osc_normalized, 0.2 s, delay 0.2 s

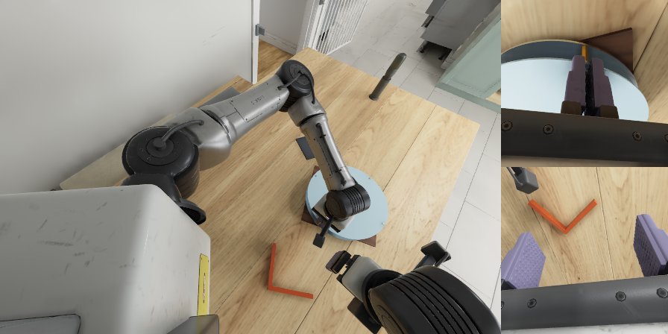R 363 38 274, 13 11 -98, 64 -77 0, 94. L 412 207 65, -1 -1 -100, -62 78 0, 4. Base. Camera 165 66 686, 4 49 -87, 100 -8 0

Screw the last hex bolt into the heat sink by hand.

[0.000, 0.000, 0.000, 0.000, 0.000, 0.000, -1.00, 0.000, 0.000, 0.000, 0.000, -0.001, -0.641, 1.00, 0.000, 0.000, 0.000]
